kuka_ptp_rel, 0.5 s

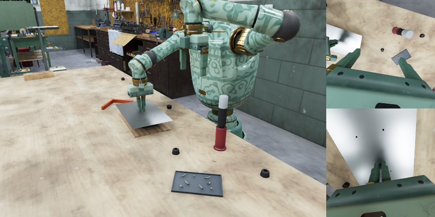R joints 79 -3 -69 64 102 -122 19, 547 43 824, 0 0 -100, 100 -10 0, 7. L joints 134 63 -101 107 154 -127 90, 462 328 1058, 0 0 -100, 0 100 0, 110. Torso joints 239. Base. Camera 959 1029 1251, -44 -82 -37, -88 48 -2

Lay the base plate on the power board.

R: PTP_REL {A1 -0.23, A2 0.00, A3 -0.05, A4 -0.03, A5 -0.34, A6 0.27, A7 -0.20}
R: GRIP(0.3)
